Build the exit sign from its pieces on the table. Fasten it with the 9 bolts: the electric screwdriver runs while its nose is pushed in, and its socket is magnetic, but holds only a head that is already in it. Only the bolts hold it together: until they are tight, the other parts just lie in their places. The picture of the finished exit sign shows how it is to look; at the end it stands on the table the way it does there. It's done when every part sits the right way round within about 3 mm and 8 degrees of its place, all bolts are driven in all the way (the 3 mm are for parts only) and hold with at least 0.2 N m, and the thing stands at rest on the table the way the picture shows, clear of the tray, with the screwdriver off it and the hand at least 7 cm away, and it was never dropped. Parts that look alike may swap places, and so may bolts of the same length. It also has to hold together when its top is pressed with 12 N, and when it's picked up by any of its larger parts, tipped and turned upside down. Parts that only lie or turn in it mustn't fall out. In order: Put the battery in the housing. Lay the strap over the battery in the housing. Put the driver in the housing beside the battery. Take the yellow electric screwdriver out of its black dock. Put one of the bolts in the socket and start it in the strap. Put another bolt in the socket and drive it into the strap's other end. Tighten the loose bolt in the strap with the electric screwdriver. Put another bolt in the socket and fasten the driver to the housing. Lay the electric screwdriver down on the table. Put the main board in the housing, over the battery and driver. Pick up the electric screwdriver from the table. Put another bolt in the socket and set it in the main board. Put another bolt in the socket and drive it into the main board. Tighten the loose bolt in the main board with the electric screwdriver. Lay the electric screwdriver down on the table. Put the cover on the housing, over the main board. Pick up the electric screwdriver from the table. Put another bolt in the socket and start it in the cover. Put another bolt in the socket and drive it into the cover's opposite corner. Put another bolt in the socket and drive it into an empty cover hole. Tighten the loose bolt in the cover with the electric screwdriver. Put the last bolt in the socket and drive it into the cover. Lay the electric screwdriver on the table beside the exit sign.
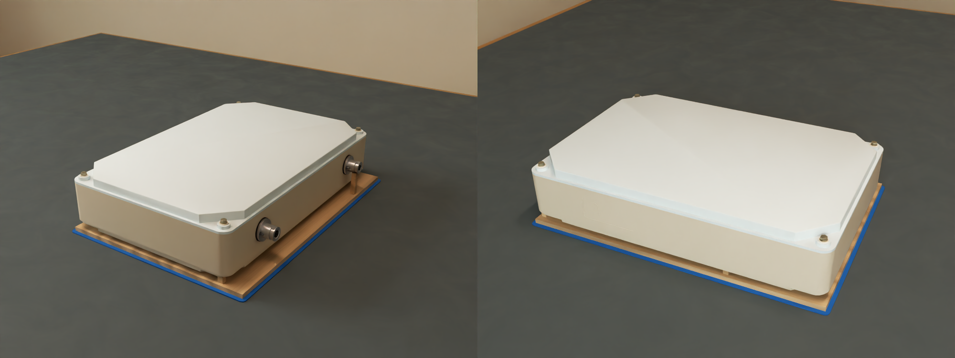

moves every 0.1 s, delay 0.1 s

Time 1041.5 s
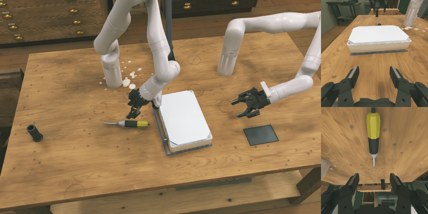C552 R464746434442582503497502400070e481621475 L591756441412546488487500599070e689667504

done
